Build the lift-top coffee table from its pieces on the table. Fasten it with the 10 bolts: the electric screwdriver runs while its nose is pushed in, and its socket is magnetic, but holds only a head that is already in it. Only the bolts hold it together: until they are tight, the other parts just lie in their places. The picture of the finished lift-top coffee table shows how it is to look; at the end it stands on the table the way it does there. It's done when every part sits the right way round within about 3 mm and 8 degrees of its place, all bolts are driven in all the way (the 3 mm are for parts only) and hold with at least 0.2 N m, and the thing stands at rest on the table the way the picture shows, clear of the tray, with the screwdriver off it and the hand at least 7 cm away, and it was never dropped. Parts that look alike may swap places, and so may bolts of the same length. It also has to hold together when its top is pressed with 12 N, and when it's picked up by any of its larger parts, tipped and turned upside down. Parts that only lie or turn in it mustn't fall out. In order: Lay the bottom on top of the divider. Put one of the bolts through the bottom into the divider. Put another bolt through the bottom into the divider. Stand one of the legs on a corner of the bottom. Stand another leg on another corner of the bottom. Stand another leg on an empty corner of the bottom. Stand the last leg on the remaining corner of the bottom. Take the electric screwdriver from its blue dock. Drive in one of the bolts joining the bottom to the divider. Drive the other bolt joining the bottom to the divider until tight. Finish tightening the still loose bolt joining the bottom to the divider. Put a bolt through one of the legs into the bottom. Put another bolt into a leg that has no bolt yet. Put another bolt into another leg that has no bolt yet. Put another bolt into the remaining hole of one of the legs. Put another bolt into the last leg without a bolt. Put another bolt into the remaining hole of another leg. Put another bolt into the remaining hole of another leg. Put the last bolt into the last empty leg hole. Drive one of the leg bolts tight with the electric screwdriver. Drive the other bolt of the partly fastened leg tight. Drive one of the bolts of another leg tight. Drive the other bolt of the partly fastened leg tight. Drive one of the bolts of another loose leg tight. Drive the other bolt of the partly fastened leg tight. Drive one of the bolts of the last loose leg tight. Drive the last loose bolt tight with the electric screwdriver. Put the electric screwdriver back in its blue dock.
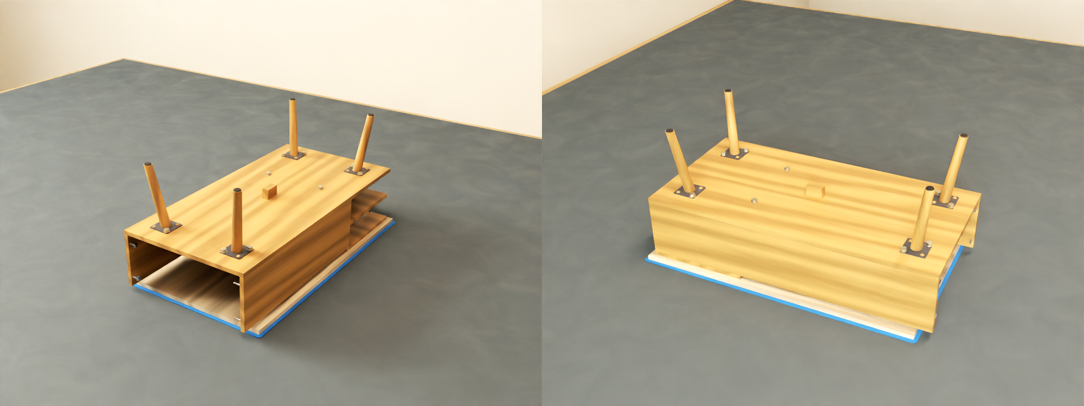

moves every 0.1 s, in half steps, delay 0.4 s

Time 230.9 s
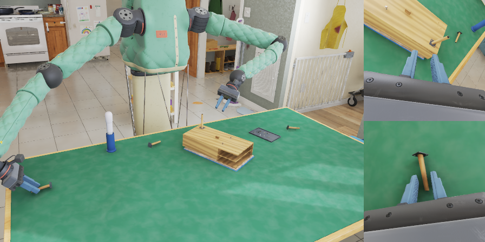C525 R363692492562574526538500408026e346605596 L555654621451563440413468536028e656590750

R503496505 L607512529544472532500e501486530
L611514529544472532500
L610516527543472530500
L611516529547470528500
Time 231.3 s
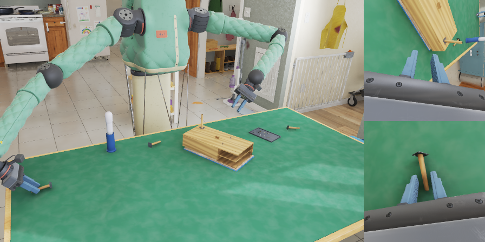C525 R363692492562574526538500408026e346605595 L577656627446567449421439505028e658580762

L612518530546470527504e500494500
L612520530548470526500
L611522529548472526500
L608524526549472523500
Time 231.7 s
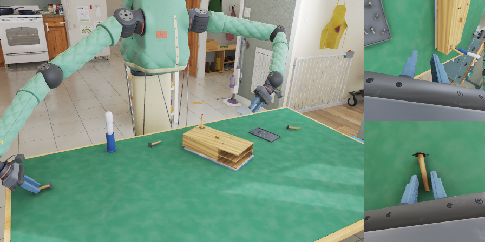C525 R363692492562574526538500408026e346606596 L601660632439568459439427468028e658577771

L607524524548472521500e504506462
L608526526550472520500
L610526527553470519500
L604526528553472517503
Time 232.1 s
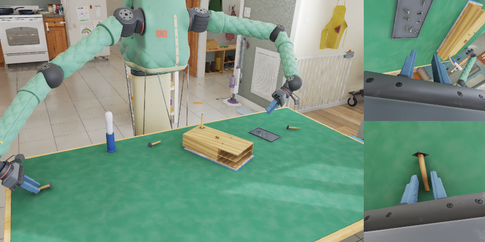C525 R363692492562574526538500408026e346605595 L624665638433568470464435433032e658576772

L600528528552472515500e500514436
L585532524546476513500
L574534520543478511495
L554536516532484507500
